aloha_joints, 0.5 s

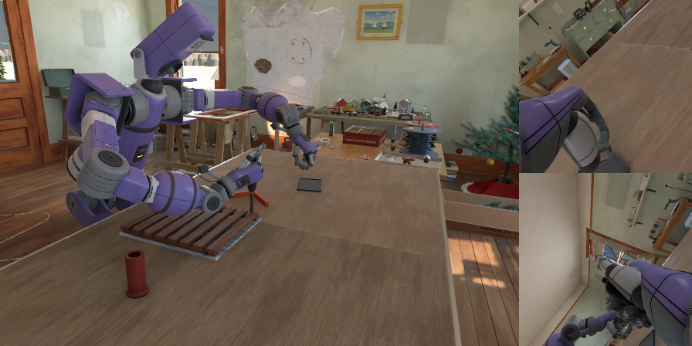R joints 97 45 -99 103 65 44 94, 490 23 962, -22 91 35, 97 18 16, 0, tips 67 95 80, 21 35 77, 5 29 63, -11 27 58. L joints 123 67 -96 104 72 -53 29, 565 286 853, -5 2 -100, -97 23 5, 0, tips 17 -40 106, 19 -52 108, 7 -45 63, -10 -43 56. Torso joints 326. Base. Camera 970 -969 1237, -40 87 -29, 90 43 2
[2.146, 1.172, -1.684, 1.810, 1.258, -0.928, 0.510, 0.00, 0.017, -0.040, 0.106, 0.019, -0.052, 0.108, 0.007, -0.045, 0.063, -0.010, -0.043, 0.056, 1.698, 0.789, -1.733, 1.803, 1.141, 0.761, 1.640, 0.00, 0.067, 0.095, 0.080, 0.021, 0.035, 0.077, 0.005, 0.029, 0.063, -0.011, 0.027, 0.058, 0.326, 0.000, 0.000, 0.000]

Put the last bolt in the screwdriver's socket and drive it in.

[2.213, 1.187, -1.737, 1.806, 1.438, -0.820, 0.047, 0.00, 0.020, -0.056, 0.096, 0.022, -0.037, 0.097, 0.007, -0.045, 0.063, -0.010, -0.043, 0.056, 1.698, 0.790, -1.730, 1.808, 1.147, 0.761, 1.641, 0.00, 0.064, 0.096, 0.079, 0.021, 0.034, 0.073, 0.005, 0.030, 0.060, -0.011, 0.028, 0.056, 0.320, 0.000, 0.000, 0.000]
